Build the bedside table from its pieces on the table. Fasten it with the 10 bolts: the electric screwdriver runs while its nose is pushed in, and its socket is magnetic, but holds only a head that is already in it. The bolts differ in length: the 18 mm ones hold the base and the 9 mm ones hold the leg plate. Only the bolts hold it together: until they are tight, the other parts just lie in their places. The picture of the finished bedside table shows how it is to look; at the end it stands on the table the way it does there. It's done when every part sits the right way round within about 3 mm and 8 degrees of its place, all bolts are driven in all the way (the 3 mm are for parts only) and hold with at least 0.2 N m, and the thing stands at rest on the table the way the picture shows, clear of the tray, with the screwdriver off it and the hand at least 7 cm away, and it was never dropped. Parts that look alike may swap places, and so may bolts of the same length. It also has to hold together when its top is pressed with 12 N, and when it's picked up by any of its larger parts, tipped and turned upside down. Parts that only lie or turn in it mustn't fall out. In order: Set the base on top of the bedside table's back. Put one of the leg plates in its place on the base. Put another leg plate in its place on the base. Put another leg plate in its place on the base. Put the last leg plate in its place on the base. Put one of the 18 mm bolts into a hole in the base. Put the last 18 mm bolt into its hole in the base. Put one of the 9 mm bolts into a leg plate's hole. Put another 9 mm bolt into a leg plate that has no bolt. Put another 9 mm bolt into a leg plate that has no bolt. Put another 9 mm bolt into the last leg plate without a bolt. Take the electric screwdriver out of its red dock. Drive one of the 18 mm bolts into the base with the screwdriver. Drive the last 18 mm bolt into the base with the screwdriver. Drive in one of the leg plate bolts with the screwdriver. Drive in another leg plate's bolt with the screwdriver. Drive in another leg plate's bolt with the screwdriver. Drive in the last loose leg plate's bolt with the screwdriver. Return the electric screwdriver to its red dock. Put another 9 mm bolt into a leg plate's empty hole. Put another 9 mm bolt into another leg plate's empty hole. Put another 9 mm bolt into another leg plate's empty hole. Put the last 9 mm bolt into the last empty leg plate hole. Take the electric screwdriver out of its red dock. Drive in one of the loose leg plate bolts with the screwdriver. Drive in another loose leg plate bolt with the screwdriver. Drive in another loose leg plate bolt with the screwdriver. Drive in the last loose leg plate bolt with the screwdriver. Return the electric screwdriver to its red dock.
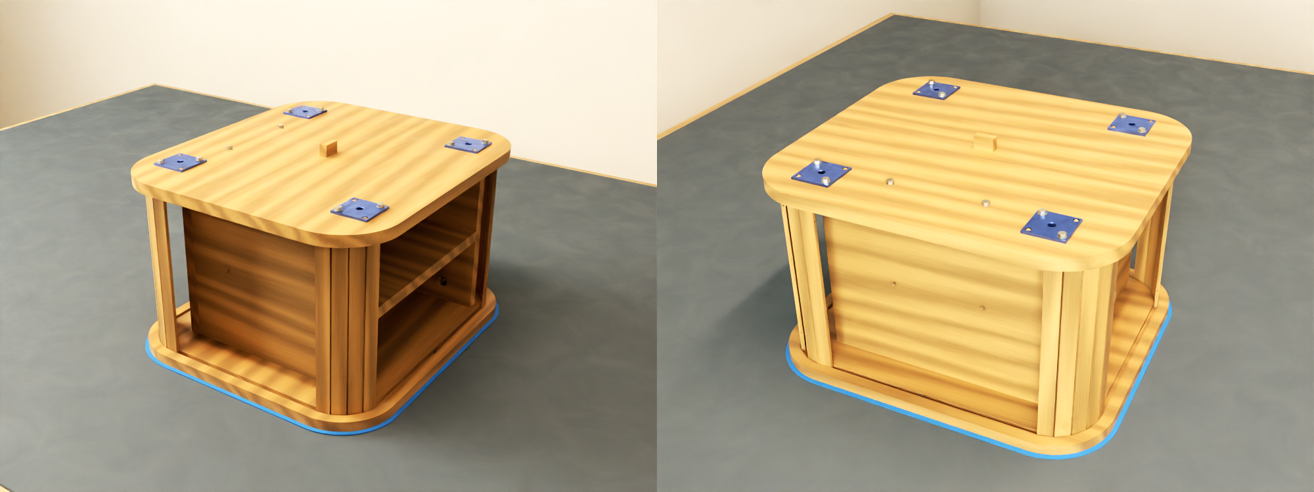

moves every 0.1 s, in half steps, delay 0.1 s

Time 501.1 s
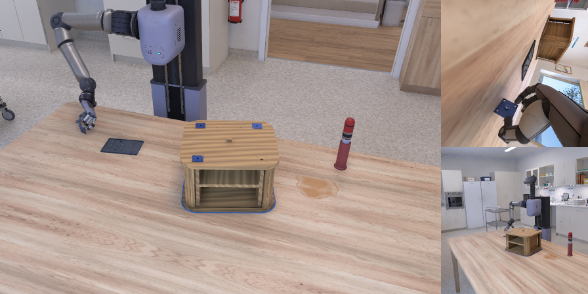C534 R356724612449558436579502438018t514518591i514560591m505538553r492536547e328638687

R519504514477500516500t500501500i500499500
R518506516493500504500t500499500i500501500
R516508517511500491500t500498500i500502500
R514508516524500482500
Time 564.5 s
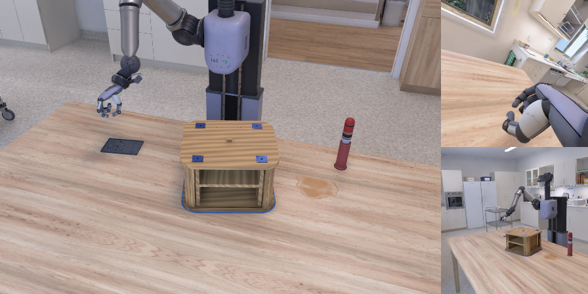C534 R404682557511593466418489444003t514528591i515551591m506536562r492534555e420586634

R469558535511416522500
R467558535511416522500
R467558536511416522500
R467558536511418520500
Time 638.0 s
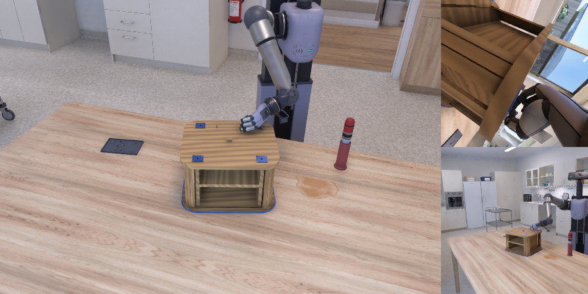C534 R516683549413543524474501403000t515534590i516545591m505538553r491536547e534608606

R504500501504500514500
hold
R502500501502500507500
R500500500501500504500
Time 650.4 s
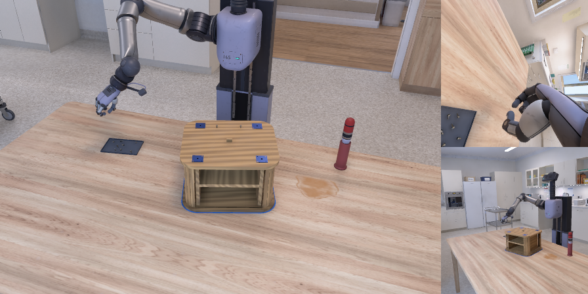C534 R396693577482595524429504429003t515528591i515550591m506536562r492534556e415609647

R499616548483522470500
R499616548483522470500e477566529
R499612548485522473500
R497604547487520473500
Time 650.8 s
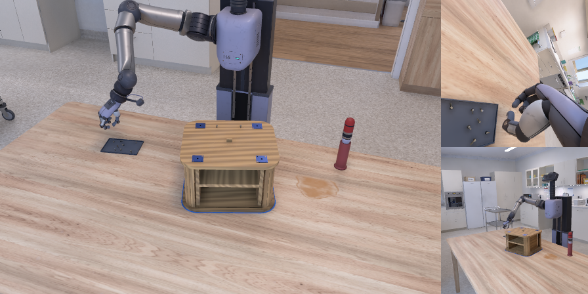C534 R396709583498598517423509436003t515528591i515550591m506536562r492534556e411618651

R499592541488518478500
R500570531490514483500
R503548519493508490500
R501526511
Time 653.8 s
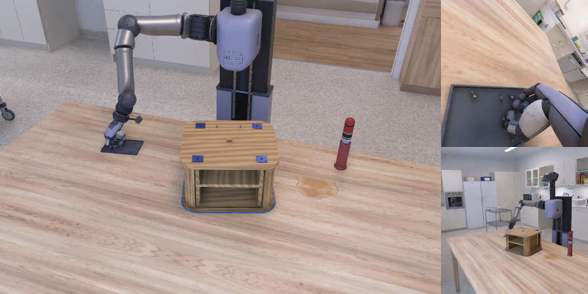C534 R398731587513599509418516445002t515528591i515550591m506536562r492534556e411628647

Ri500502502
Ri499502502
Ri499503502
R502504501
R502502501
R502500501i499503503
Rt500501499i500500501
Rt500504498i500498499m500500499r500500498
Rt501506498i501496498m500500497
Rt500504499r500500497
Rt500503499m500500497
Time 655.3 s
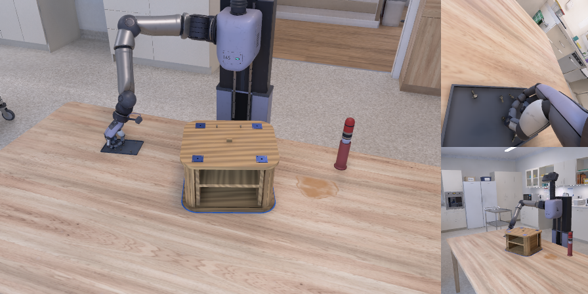C534 R398731587513599509418516445000t515534589i516546590m506536556r492534551e411628647

Ri500497499m500500497r500500498
Rr500500498
Rt501503499m500501498r500501498
hold
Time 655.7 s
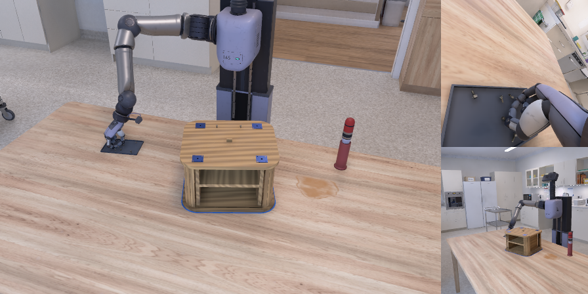C534 R398731587513599509418516445000t514534589i516546590m506537553r492534549e411628647

Rr500501499
Rr500501499
hold
Rr500501499
R502498501
R502496501
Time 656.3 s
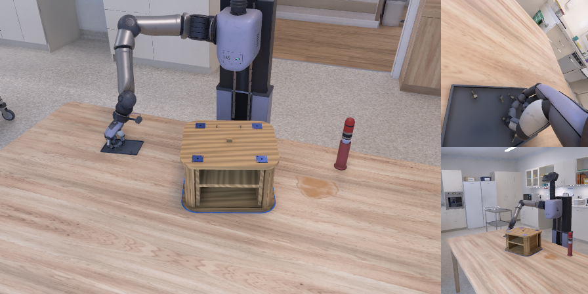C534 R398731587513599509418516445000t515534589i516546590m506537553r492536547e411628647

hold
R500494500
R500494500
R500492500
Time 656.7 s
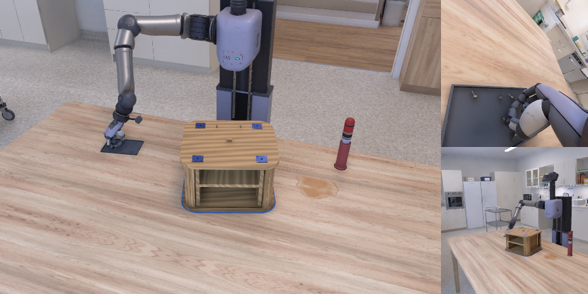C534 R398730587513599509418516445000t515534589i516546591m506537553r492536547e411627647

R502492501
hold
hold
hold
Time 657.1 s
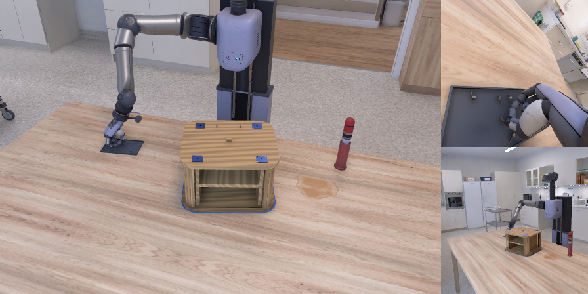C534 R398730587513599509418516445000t515534589i516546591m506537553r492536547e411627647

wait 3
Rt500503499
R502494501t500502499
R502488501t500501500i500498499m500500501r500500501
R502478501m500500502r500499502
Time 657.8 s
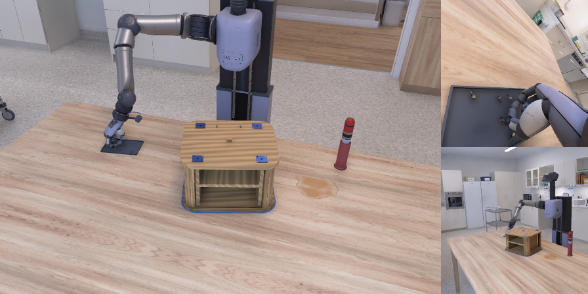C534 R398729587513599509418516445000t515534590i516546591m506537553r492536547e411627648

R500470500i500499500m500500503r500499503
R502470501m500500503
R502474499m500500503r500499502
R502482499
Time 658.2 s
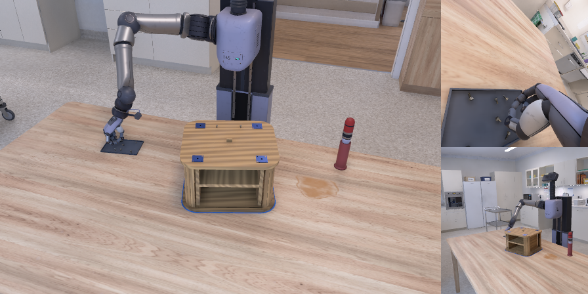C534 R398725587513599509418516445000t515534590i516545591m506537556r492535550e411625650

Rr500500502
Rm500500501
R502498501r500500501
hold
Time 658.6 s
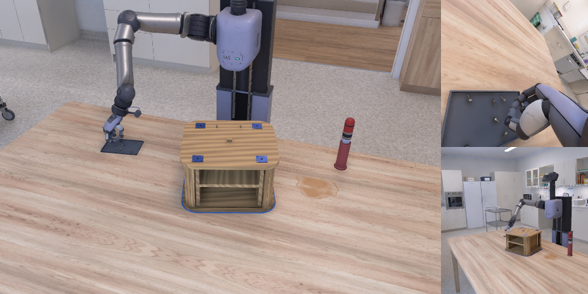C534 R398724587513599509418516445000t515534590i516546591m506537558r492534552e411624650

Rm500500501
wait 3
Rr500500501
hold
hold
R502496501
R509488498
R518476495e499496512
R535450487499498502500
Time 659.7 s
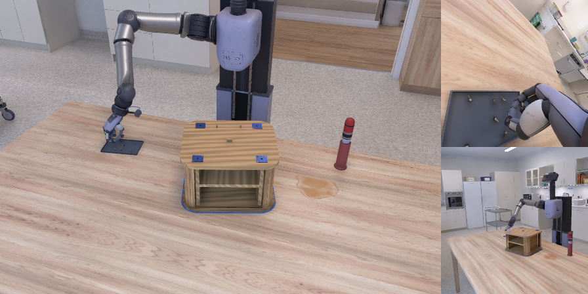C534 R399723586513599509418516445000t515534590i516546591m506537559r492534553e411624651

R550426479497496503500
R563402474497496503500
R572388474497496503500
R576382474499496504500e506458516
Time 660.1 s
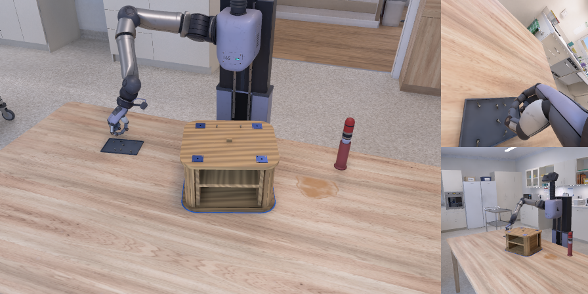C534 R407710583512599508419514444000t515534590i516545591m506537559r492534553e411619654

R578380472499494504500
R583380471499494504500
R587384472497494503500
R596402469497494503500
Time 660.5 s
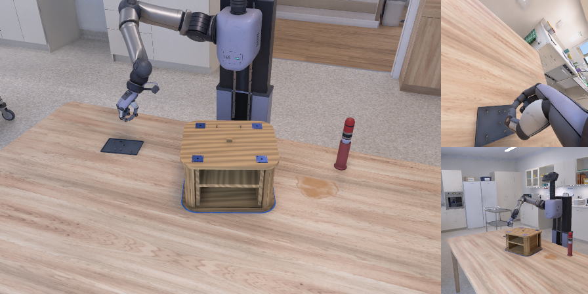C534 R419691578509599507420511441000t515534590i516545591m506537559r492534553e413612655

R606426463497494503500
R618454456496492505500
R630476451496492505500
R637490449496492505500e557464391
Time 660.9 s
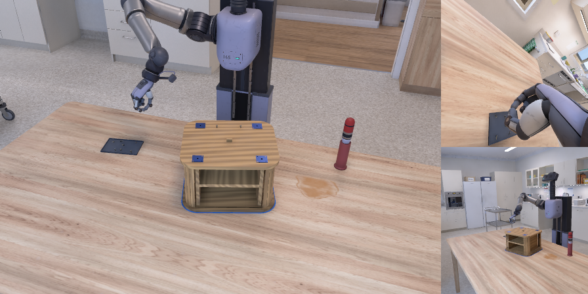C534 R437682572506600505422508438000t515534590i516545591m506537559r492534553e419603644

R639500450496492505500
R640502452495492505500
R640502454495490505500
R636500453495490505500
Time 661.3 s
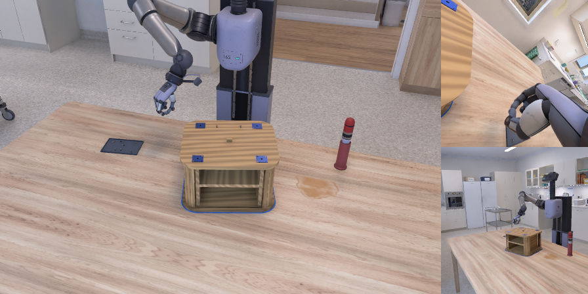C534 R461682563502600503425503434000t515534590i516545591m506537559r492534553e430598627

R627500455495492505500
R602500462497494503500
R574500473497496503500
R544500485
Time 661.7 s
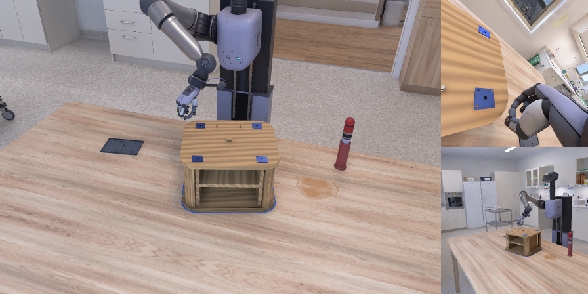C534 R475682558500600501427501432000t515534590i516545591m506537559r492534553e442598615

hold
hold
hold
hold
hold
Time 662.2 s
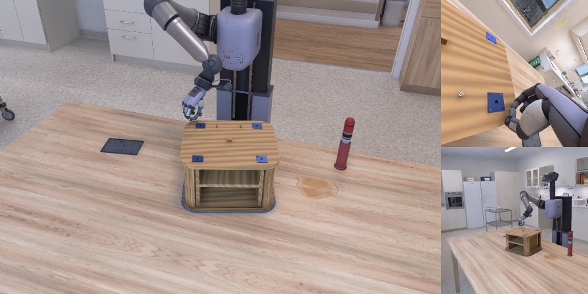C534 R477682557500600500427500431000t515534590i516545591m506537559r492534553e444598613

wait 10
R504500499
R507500496
R515504490
R521506483
R524510480
R522510481
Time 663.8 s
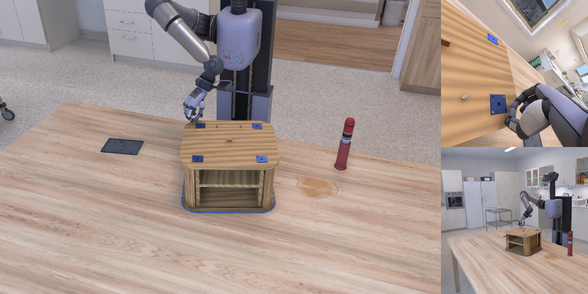C534 R479683555500600501427500431000t515534590i516545591m506537559r492534553e447599611

R516510486
R510510493
R507508498
hold
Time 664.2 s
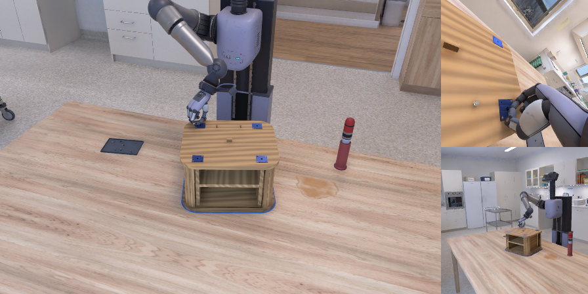C534 R482684553500600501427500431000t515534590i516545591m506537559r492534553e449600609

hold
hold
hold
hold
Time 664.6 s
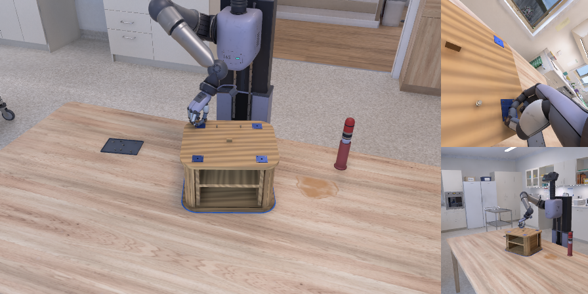C534 R482685553500600500427500431000t515534590i516545591m506537559r492534553e449600609

hold
hold
hold
Rt500499500i500501500
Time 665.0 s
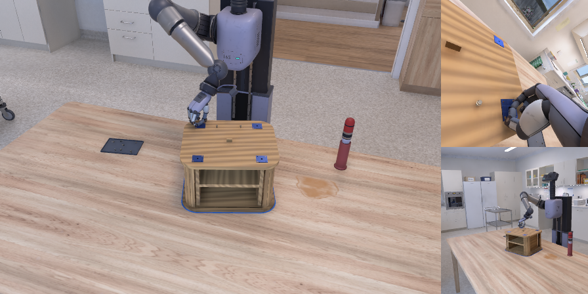C534 R482685553500600500427500431000t515534590i516545591m506537559r492534553e449600609

Rt500497500i500503500
Rt500496500i500504500
Rt500494500i499506500m500500501r500500501
Rm500500502r500499502
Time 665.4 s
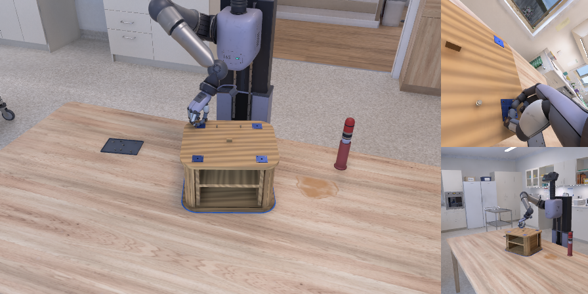C534 R482685553500600500427500431001t515529590i515550591m506537559r492534553e449600609

Rt500496501i499503501m500500503
hold
Rr500500501
R502498501t500499500i500501500
R502494501
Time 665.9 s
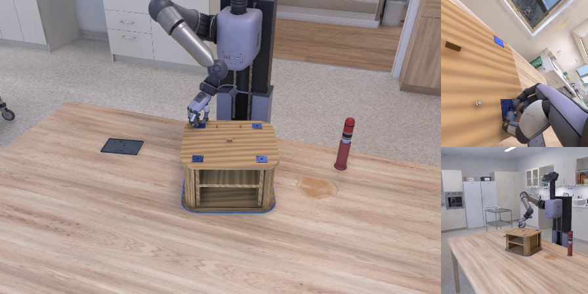C534 R482685553500600500427500431005t515526591i515552591m506537562r492534555e449600609

R501490502502500501500t500498500i500503500
R502484509508500502500
R501480517515498504500t500497500
R501484525523498508500t500498500
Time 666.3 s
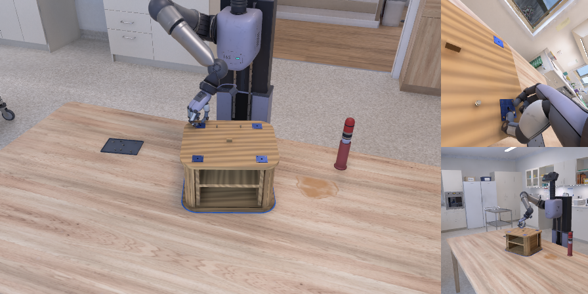C534 R482683554499600502427501431008t514525591i515554591m506537562r492534555e449599610

R502488530526498509500i500501500
R503494526523500508500
R503496519517500507500
hold
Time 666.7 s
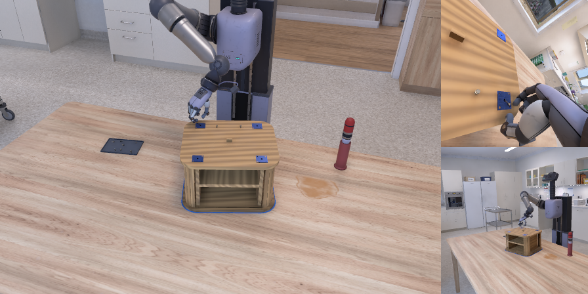C534 R482682559494599516428507431010t514523590i515556592m506537562r492534555e450598609

R502498507
hold
R501498502502500501500
hold
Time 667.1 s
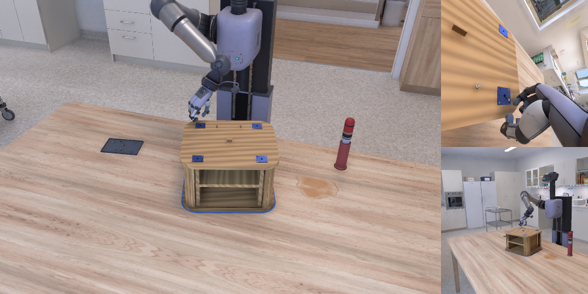C534 R482682559494598518428508431010t514523590i515556592m506537562r492534555e451598609

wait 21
R502500501
R502502501
R502506501
R502508501500502500500
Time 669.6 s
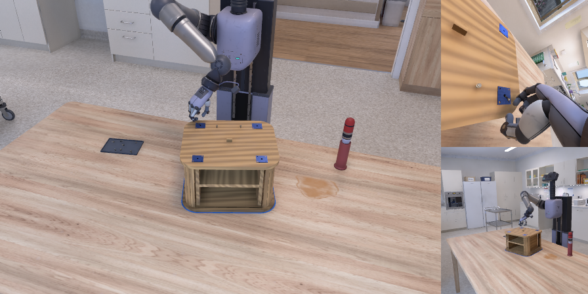C534 R482682559493598518428508431010t514523590i515556592m506537562r492534555e451599609

R502510501
hold
R502504499
R505502497
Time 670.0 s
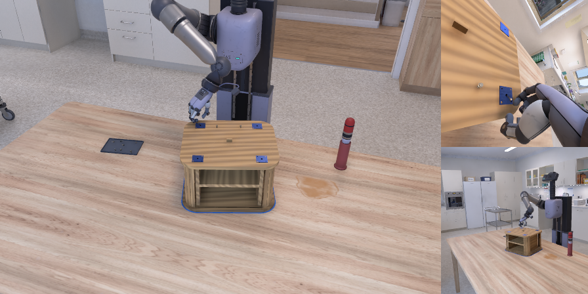C534 R482683559494598518427508432010t514523590i515556592m506537562r492534555e451599608

R505500495
R505500495
R505498495
R505498495
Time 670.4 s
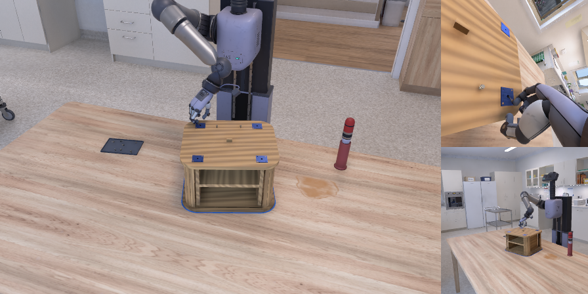C534 R483684558494598518427508432010t514523590i515556592m506537562r492534555e452600608

R507498496
R507498496
R507498496
R508498494
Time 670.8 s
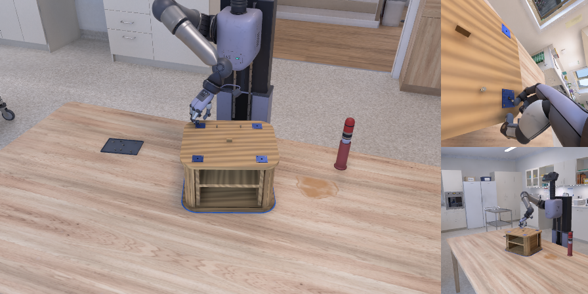C534 R483683558494598518427508432010t514523590i515556592m506537562r492534555e453600607

R508498494
hold
R507500496
R508500494m499500501
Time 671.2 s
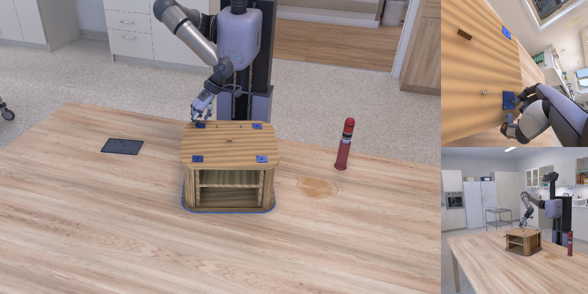C534 R484683557494598518427508432010t514523590i515555591m506537562r492534555e453600607

R508500494
R508500492
R508500492
R508498494
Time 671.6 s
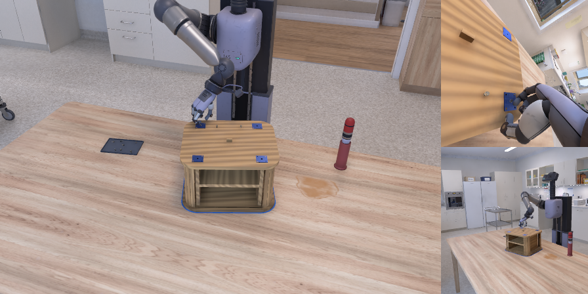C534 R485683556494598518427508432010t514523590i515556591m505537563r492534555e454601606

R507498498
R507498498
R505496497
R502492499
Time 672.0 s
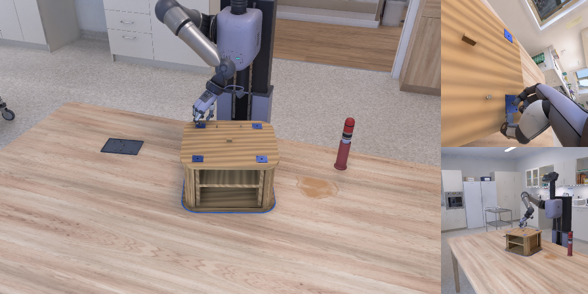C534 R486683555494598518427508432010t514523590i515556591m505537563r492534555e455601606

R496490505
R490488514
R484490520
R483492524
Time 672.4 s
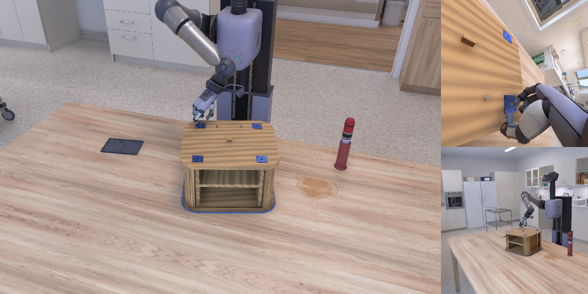C534 R485682556494598518427508432010t514523590i515556591m505537563r492534555e454600607

R484494520
R487496515
hold
hold
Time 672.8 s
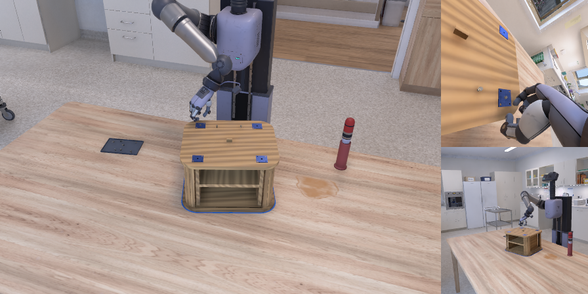C534 R482681559494598518427508432010t514523590i515556591m505537563r492534555e451598609

hold
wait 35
R501492502
R501484502t500502500i500498500e495498505
R501466502t500504499i500497499m500500499
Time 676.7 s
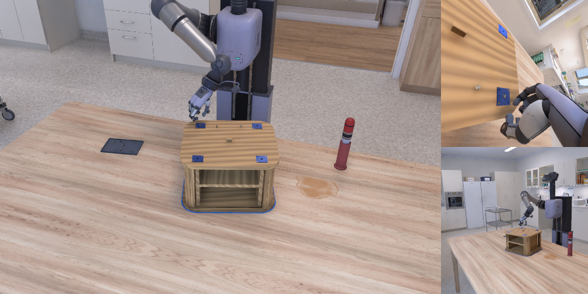C534 R482680559494598518427508432010t514524590i515555591m505537563r492534555e451598609

R502446501t501510496i501491496m500500497r500500498
R502430501t502516492i503486492
R502422501t502518490i503483490m500500497r500500497
R504432501t502513493i502489494m501500497
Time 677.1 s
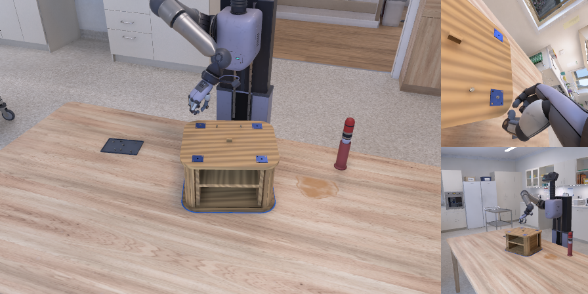C534 R482671559494598518427508432000t516535586i518545586m505537560r492534553e450594613

R502448501t501509496i500492497r500500498
R502468501t499493503i498506505m500500504r500500503
Rt499492504
hold
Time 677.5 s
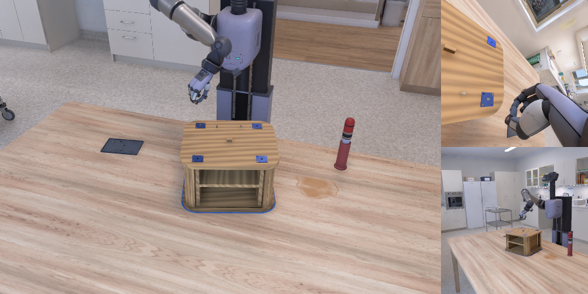C534 R482665559494598518427508432000t515534588i517546589m505537560r492534553e449592615

hold
hold
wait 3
R503500497498500499500
R505500489493498496500
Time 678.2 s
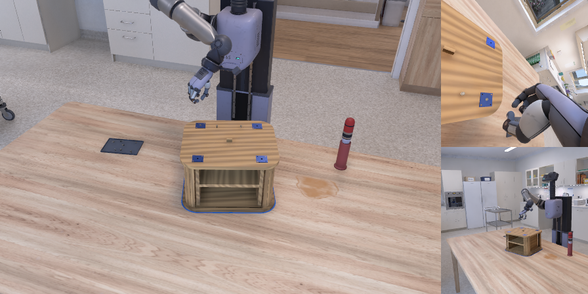C534 R482664559494598518427508432003t514528591i515551592m505537563r492534555e449592615

R511498474486494492500
R518496459477488485500e484514500
R524492442469482479500
R533486428460476472500
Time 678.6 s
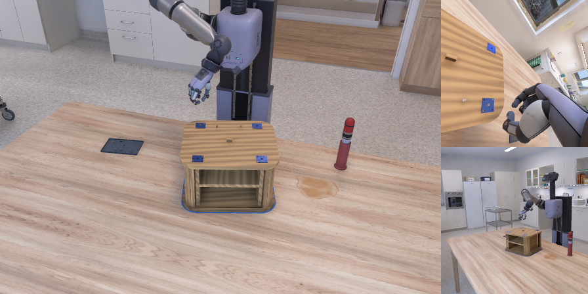C534 R485664553500600508431506428003t514528591i515551592m505537563r492534555e448593615

R538478415453468468500e464530502
R547464407446462464500
R551450406439456460500
R554432409433450458500e449544511
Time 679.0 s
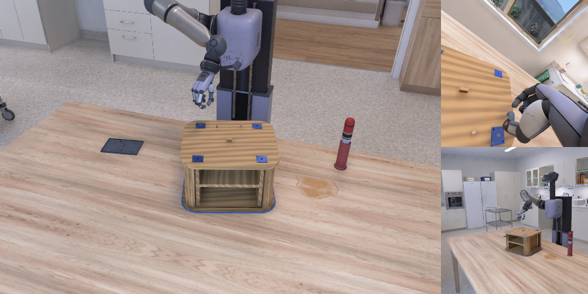C534 R491661540516598487444498417003t514528591i515551592m505537563r492534555e442598615

R542416418430446460500
R512398427427446465500
R471388440426446475500e432540543
R437388459427446486500e431536555
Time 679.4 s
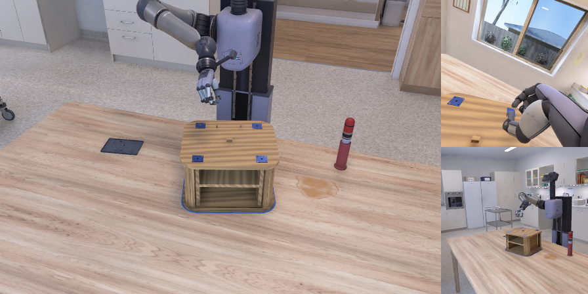C534 R497647526543582461466475409003t514528591i515551592m505537563r492534555e433605619

R413400484432446498500
R401420512439444512500
R394438539445442526500
R390460565453440541500e441534583
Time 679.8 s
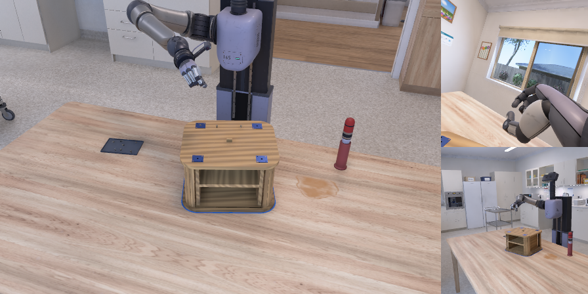C534 R485631522557565450491444418003t514528591i515551592m505537563r492534555e422610629

R385486584463442552500
R374520600478446564500e452538588
R360552608495454571500e459538588
R345576616510462575500e466538586
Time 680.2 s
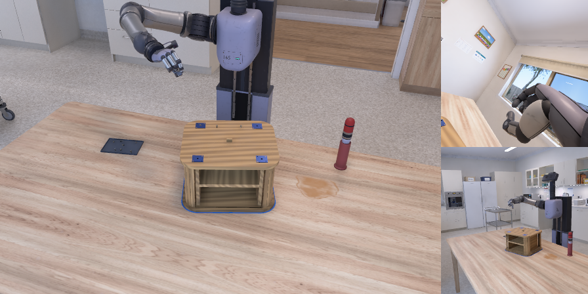C534 R466629535554570453532431435003t514528591i515551592m505537563r492534555e414616643

R333596621523472575500e472536584
R325604628534482572500e479534581
R322604633543490568500
R326596638549498562500e489530570
